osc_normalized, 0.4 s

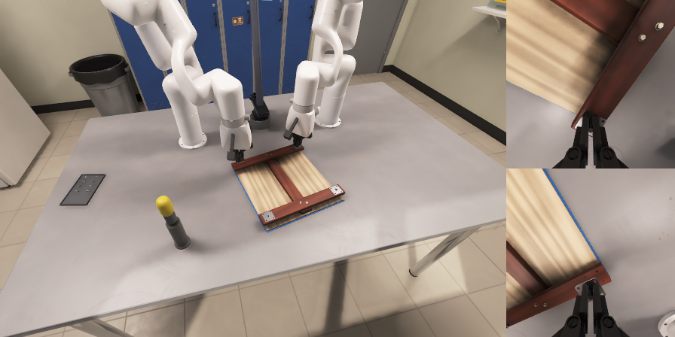R 301 -154 95, -6 5 -100, -33 -94 -3, 6. L 242 100 64, 0 -1 -100, -76 -65 1, 5. Camera 940 -231 658, -69 14 -71, 22 98 -2

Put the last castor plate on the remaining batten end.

[-0.040, -0.014, -0.144, -0.039, -0.004, 0.077, 1.00, 0.000, 0.000, 0.000, 0.000, 0.000, 0.000, 1.00]
